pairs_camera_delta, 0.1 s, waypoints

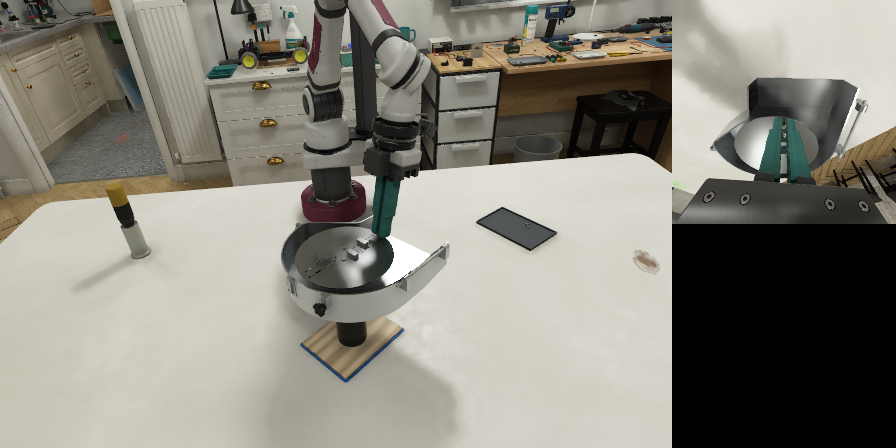R 73 6 707, -8 89 45, 64 39 -66, 6. Camera 613, -9 -83 -56

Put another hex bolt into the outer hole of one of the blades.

rotation rx=+0.3 ry=+0.1 rz=-0.1 grip=+15
